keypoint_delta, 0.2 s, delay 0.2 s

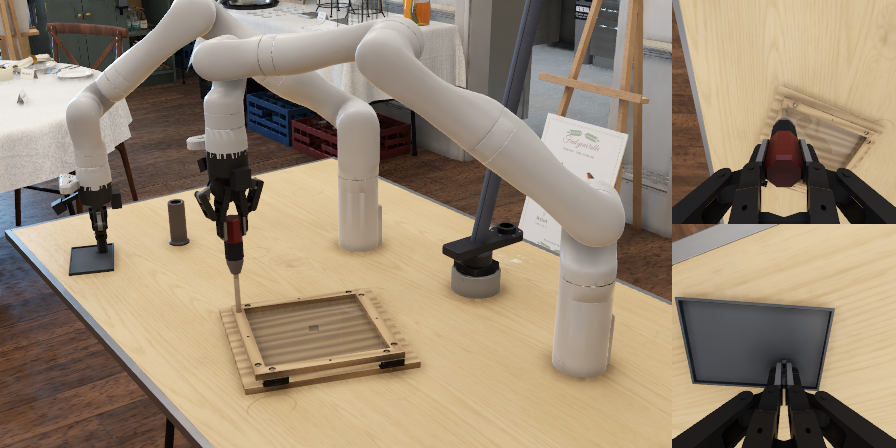R -547 793 1874, 0 100 0, -30 0 95, 2. L -203 618 1535, 1 100 -2, 80 0 59, 32. Camera 821, -1 37 93, 100 2 0

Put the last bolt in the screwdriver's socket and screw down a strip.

R500502500499499504502499495 L501507500493500494509500505
